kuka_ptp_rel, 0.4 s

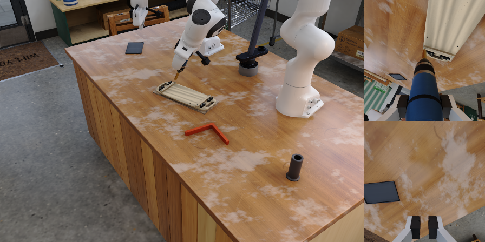R joints 0 -26 -7 164 -5 43 37, 401 -400 219, 0 0 -100, 65 76 0, 10. L joints 11 -1 31 144 61 30 -69, 408 8 204, -6 -53 -85, 86 41 -31, 36. Camera 1173 1180 917, -43 -67 -60, -84 55 -2

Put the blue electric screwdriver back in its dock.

R: GRIP(9.8)
L: PTP_REL {A1 -7.06, A2 -10.31, A3 -0.39, A4 5.69, A5 -5.33, A6 6.33, A7 5.17}
L: GRIP(0.0)
